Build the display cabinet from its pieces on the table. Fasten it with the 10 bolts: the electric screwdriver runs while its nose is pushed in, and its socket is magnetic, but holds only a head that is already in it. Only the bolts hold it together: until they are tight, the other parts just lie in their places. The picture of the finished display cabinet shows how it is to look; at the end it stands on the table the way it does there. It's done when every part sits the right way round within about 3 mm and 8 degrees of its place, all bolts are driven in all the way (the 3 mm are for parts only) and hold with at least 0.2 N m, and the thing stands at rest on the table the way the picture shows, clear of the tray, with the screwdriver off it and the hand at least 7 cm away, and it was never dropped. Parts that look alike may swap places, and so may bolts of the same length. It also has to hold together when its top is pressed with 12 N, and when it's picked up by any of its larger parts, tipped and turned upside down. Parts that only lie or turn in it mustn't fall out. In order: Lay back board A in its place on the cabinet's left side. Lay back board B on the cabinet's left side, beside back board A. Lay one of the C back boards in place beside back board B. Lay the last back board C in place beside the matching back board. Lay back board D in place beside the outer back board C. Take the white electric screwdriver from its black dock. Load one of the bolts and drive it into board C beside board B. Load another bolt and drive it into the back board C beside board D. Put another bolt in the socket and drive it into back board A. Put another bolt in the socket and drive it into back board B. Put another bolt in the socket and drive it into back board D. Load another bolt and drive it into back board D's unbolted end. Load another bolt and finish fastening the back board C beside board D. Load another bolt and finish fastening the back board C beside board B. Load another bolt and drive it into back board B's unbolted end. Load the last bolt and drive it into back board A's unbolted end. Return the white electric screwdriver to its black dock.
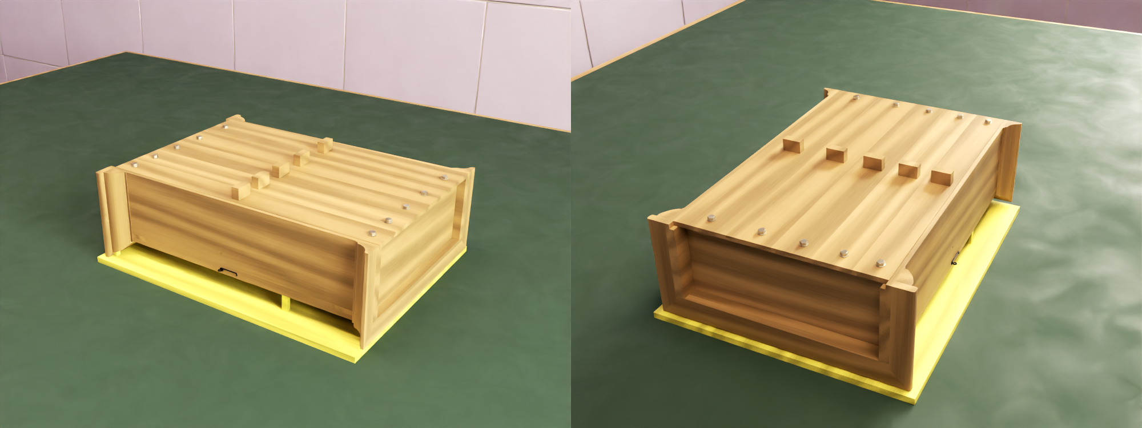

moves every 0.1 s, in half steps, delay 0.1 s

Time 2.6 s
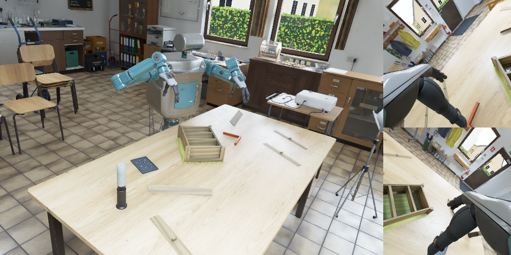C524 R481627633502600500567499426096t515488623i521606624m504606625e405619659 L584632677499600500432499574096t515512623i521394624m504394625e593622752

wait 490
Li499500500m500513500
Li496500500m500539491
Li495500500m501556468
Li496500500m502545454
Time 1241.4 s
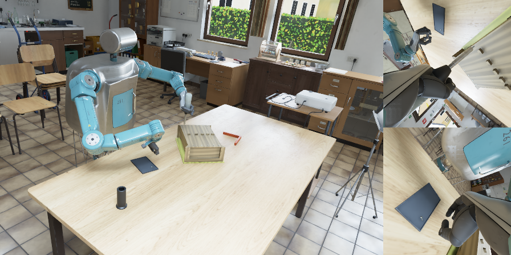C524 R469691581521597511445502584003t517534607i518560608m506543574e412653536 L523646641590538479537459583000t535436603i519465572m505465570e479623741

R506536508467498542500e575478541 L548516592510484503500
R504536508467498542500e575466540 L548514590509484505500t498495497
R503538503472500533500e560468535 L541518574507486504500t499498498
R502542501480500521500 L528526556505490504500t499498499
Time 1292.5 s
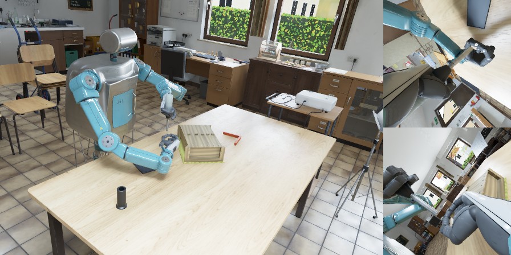C524 R480669600450480584586498551000t518539606i519552608m507544566e417662554 L494635590581528448559473577000t536437603i520465572m506465570e489638696

hold
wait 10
L498502499m500492485
L496510499501504503500i501490484
L496518499501506503500
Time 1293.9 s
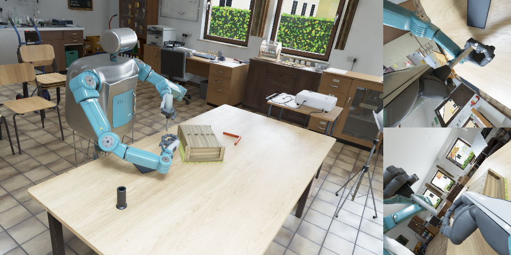C524 R480669600450480584586498551000t518539607i519552608m507544566e417662554 L494636590580528448559474576000t536437603i520465572m505465570e489638696

L498518499502506501500
L500514500
L500508500500500500500t498497498
L500504500499496502500t498496497m501492485
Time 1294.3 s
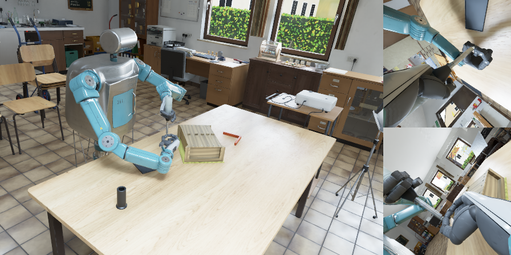C524 R480669600450480584586498551000t518539607i519552608m507544566e417662554 L494640589579529445561473574000t535437603i519465572m505465570e488639698

L500502500501496503500i502490485
L499500502502496501500t498495497
L501500503500496500500
L502500501499496502500
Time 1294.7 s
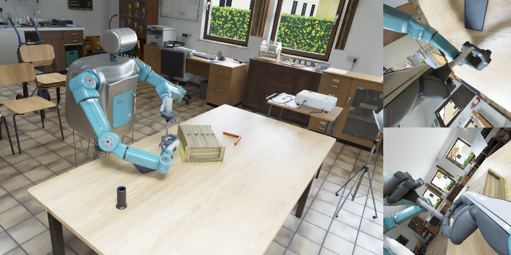C524 R480669600450480584586498551000t518539607i519552608m507544566e417662554 L494640590580528448559473576000t535436602i519465572m505465570e488640697

L502500501501496503500t498495498
Li503491484
L500500500500498500500t497495497
L500500500500496500500t498495497
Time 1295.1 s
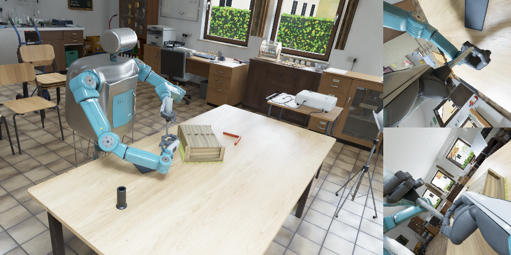C524 R480669600450480584586498551000t518539607i519552608m507544566e417662554 L495640590581529449558473577000t535436603i519465572m505465570e488641697

L500494500t499498499
L498488499
L498480499
L500476500
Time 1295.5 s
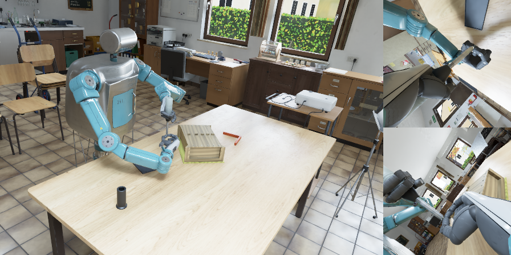C524 R480669600450480584586498551000t518539607i519552608m507544566e417662554 L495639590582529451556473578000t536437603i520465572m506465570e488640695

L500478500
L497484501
hold
L500496500
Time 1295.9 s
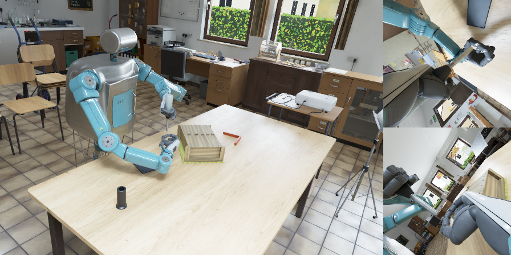C524 R480669600450480584586498551000t518539607i519552608m507544566e417662554 L495635590582528451556473578000t536437603i520465572m506465570e489638695

hold
hold
Li502490485
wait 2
L500496500
L498490499
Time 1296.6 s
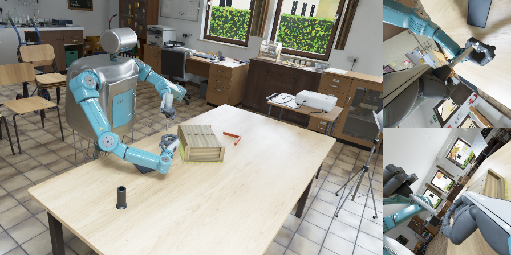C524 R480669600450480584586498551000t518539607i519552608m507544566e417662554 L495635590582528451556473578000t536437603i520465572m506465570e489638695

L498478499
L499460502
L503446503
L502438501
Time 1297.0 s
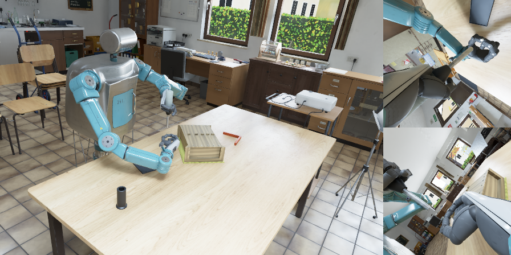C524 R480669600450480584586498551000t518539607i519552608m507544566e417662554 L495627590582528451556473578000t536437603i520465572m506465570e491633693

L500436500
L500448500i501490485
L502466501
L502482501
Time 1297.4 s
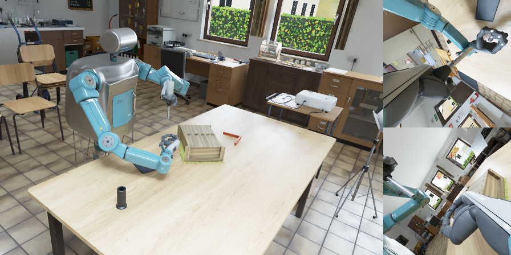C524 R480669600450480584586498551000t518539607i519552608m507544566e417662554 L495616590582528451556473578000t536437603i519465572m506465570e494626690

hold
Lt498497498
Lt497496498
hold
Lt497496498
Lt498495498i502491485
Lt498495497
hold
Lt497494497
Li503491485
Lt498495497
Lt499498498
Lt499498499
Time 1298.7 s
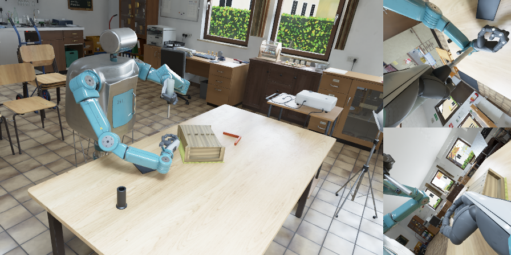C524 R480669600450480584586498551000t518539607i519552608m507544566e417662554 L495616590582528451556473578000t536437602i520465572m506465570e494625690

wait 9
Li502491484
hold
hold
hold
Lm500492484
L500502500
L500508500
L501518498
L499532497
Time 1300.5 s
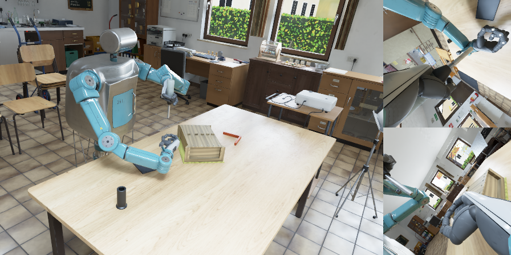C524 R480669600450480584586498551000t518539607i519552608m507544566e417662554 L495617590582528451556473578000t536437603i520465572m505465570e493627690

L501542498499498502500i501490485
L499550502
L499552504502498501500
L497548503502498501500m501492485
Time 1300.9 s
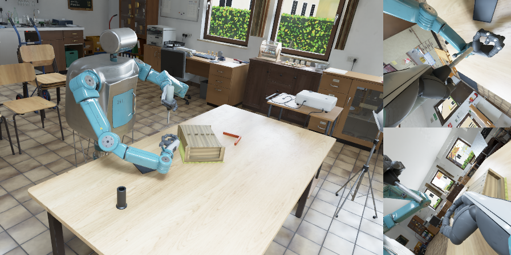C524 R480669600450480584586498551000t518539607i519552608m507544566e417662554 L495627590583528451555474579000t536437603i519465572m505465570e491634693

L497538503t498497498
L497528503499498502500t498496498
L499516502t498496497i502490485
L499506502t498495497
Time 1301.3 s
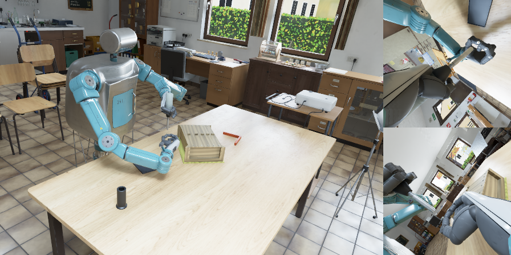C524 R480669600450480584586498551000t518539607i519552608m507544566e417662554 L495635590583528453554474580000t535437603i519465572m505465570e489638695

hold
Lt497495498
hold
Lt497495497
Li503491484
Lt497494497
Lt498496498
Lt499498499
Lt499498499
Lt499498499
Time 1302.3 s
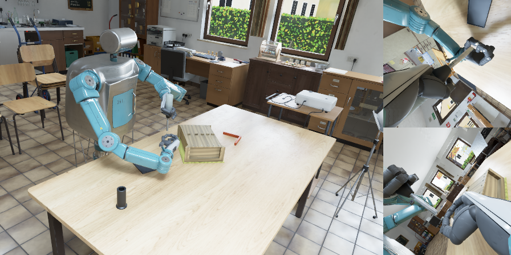C524 R480669600450480584586498551000t518539607i519552608m507544566e417662554 L495635591583528453554474580000t536437603i519465572m506465570e489638695

hold
hold
hold
hold
hold
hold
Li502490485
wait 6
Li501490485
hold
hold
hold
Lt498497498
Lt497496498
hold
Lt497496498
Rt500502498 Lt498495498
Li502491485
Lt498495497
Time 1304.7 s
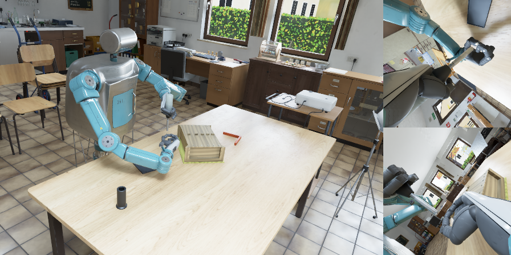C524 R480669600450480584586498551000t517539606i519551608m507544566e417662554 L495635591583528453554474580000t535436603i519465572m505465570e489638695

Lt497494497
Li503491485
Lt497494496
Rt500503499 Lt499497498
Lt499498499
hold
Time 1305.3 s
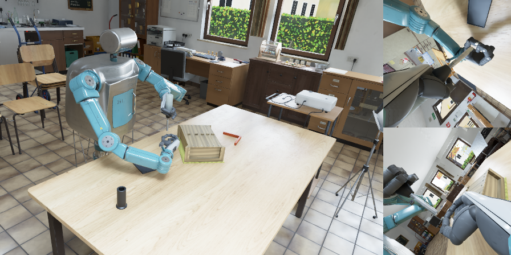C524 R480669600450480584586498551000t517539606i519551608m507544566e417662554 L495635591583528453554474580000t536436603i520465572m505465570e489638695

hold
L500500500
L501508503502494501500
L503518505502488501500
L499520504
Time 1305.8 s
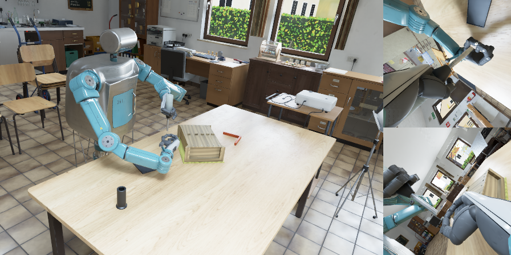C524 R480669600450480584586498551000t517539606i519551608m507544566e417662554 L496636591585528455552473581000t536437603i520465572m506465570e488640694

L497516501
L499510502501498503500
L501506503501496503500
L499502502499496502500
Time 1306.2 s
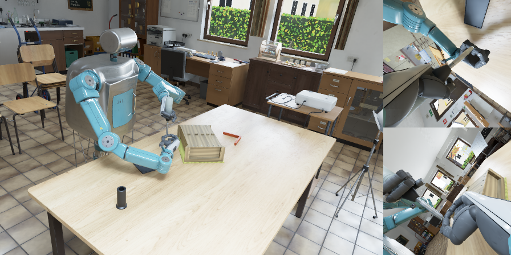C524 R480669600450480584586498551000t517539606i519551608m507544566e417662554 L496640592586529458549473583000t536437603i520465572m506465570e487642694

L499500502500496500500i502491484
hold
L499500502502496501500
hold
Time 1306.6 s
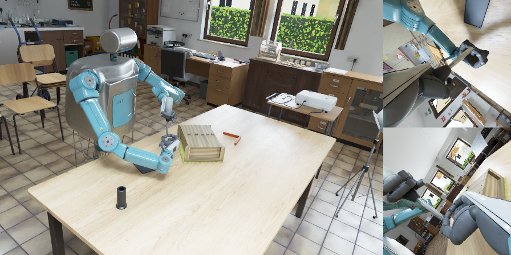C524 R480669600450480584586498551000t517539606i519551608m507544566e417662554 L496640592587528460547473584000t536437603i520465572m506465570e487642693

L500500500499496502500
hold
L500500500500498500500
L499496502
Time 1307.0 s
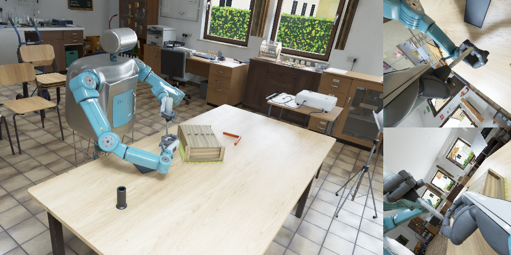C524 R480669600450480584586498551000t517539606i519551608m507544566e417662554 L496640592588529462545474585000t536437603i520465572m506465570e486643693

L499492502
L500484500
L500476500i501490485
L498478499
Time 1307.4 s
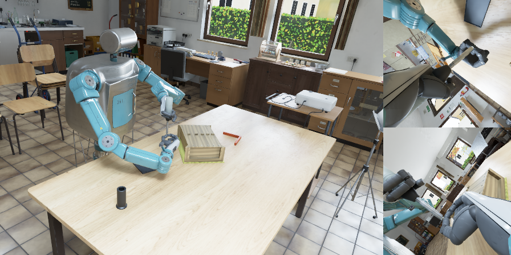C524 R480669600450480584586498551000t517539606i519551608m507544566e417662554 L496638592588528462545474585000t536437603i520465572m506465570e487641692

L498484499
L500488500
Lt498497498
Lt498496498
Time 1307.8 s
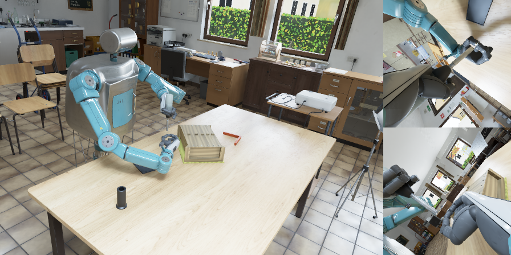C524 R480669600450480584586498551000t517539606i519551608m507544566e417662554 L496635592588528462545473585000t536437603i519465572m505465570e488640691

Lt498496497
Lt498495497i502491485
hold
Lt497495497
hold
Lt497495497
Lt499497499
Lt499498500
Li503491485
hold
hold
hold
Lt498497498
hold
hold
hold
hold
Li502490485
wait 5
Li501490485
hold
hold
hold
hold
Lt498496498
hold
Lt497495498
Li502491485
Lt497495497
hold
Lt498496497
Lt499498499
hold
hold
Li503491485
hold
L499502502501498503500
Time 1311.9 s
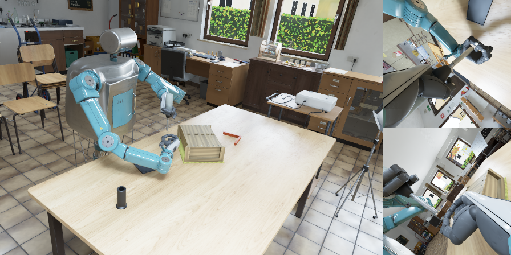C524 R480669600450480584586498551000t517539606i519551608m507544566e417662554 L496635592588528463545473585000t536437603i520465572m506465570e488640691

L501510504501488503500
L500518506499480502500
L499518504500484500500
L499516502502494501500
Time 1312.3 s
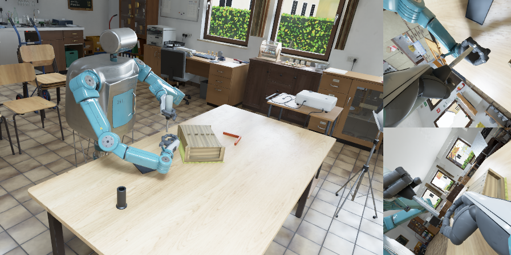C524 R480669600450480584586498551000t517539606i519551608m507544566e417662554 L496638594592528472536474590000t536437603i520465572m506465570e486643689

L500510500i502491485
L502506501499498502500m500492485
L500502500499496502500
L499502502502496501500
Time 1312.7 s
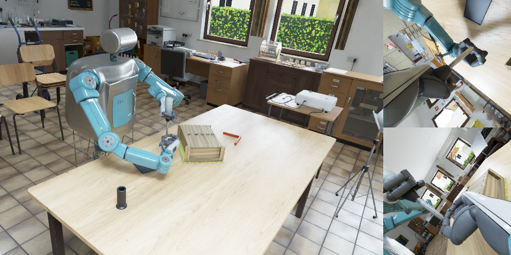C524 R480669600450480584586498551000t517539606i519551608m507544566e417662554 L496640594592529473534474590000t536437603i520465572m505465570e485644688

L499500502502496501500
Ri501497498 L499500502499496502500
L499500502499496502500
Li501490485
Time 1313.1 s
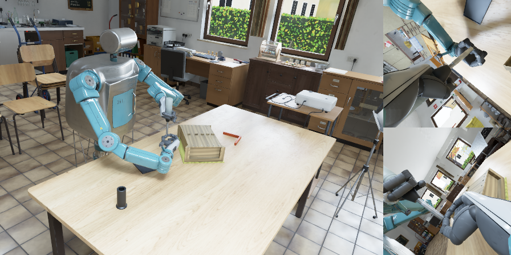C524 R480669600450480584586498551000t517539606i520551608m507544566e417662554 L496640594593528476532474591000t536437603i520465572m505465570e485644688

L499500502501498503500
hold
Ri500497498 L499494502500498500500
Rt501503499 L500488500
